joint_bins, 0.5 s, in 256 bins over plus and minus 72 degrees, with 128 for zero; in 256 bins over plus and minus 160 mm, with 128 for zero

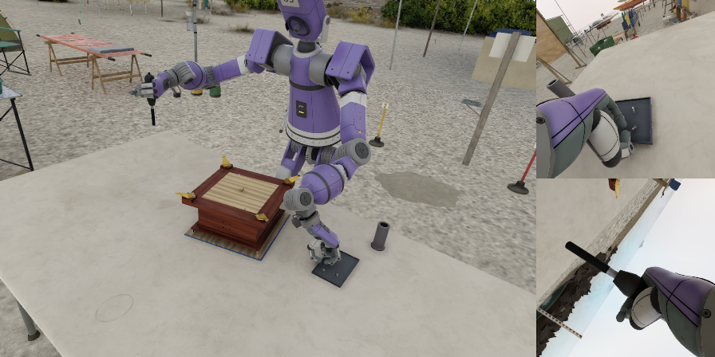R joints 44 61 -19 115 19 -37 -42, 604 -351 389, 84 -54 -11, 53 84 -6, 0, tips 12 51 117, 20 32 117, 7 41 72, -10 39 69. L joints 55 30 -34 59 9 -99 134, 500 418 14, 16 6 -99, 51 -86 3, 0, tips 18 -36 105, 18 -58 107, 7 -44 72, -10 -40 64. Torso joints 477. Base. Camera 1281 745 763, -71 -51 -49, -61 79 7

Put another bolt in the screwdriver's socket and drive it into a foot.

128 128 128 128 128 128 128 0 128 128 128 128 128 128 128 128 128 128 128 128 131 125 127 115 127 137 127 2 128 129 129 128 127 128 128 128 131 128 128 130 128 128 128 128
